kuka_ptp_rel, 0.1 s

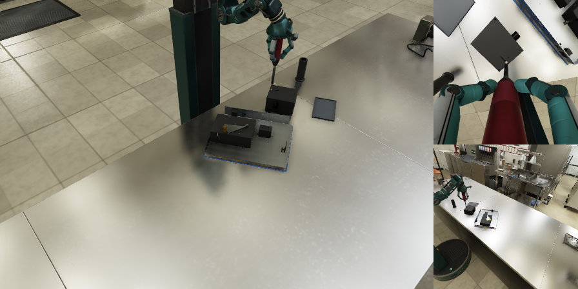R joints 11 1 127 34 -102 137, 392 2 236, 0 0 -100, -68 -73 0, 28, tips 0 -22 151, 20 11 151, -19 11 151. Torso joints 799. Base. Camera 1154 -1002 932, -54 48 -69, 67 74 0

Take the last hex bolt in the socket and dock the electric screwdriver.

PTP_REL {A1 -0.03, A2 -0.25, A3 -0.47, A4 -0.10, A5 0.61, A6 -0.40}
GRIP(13.7)
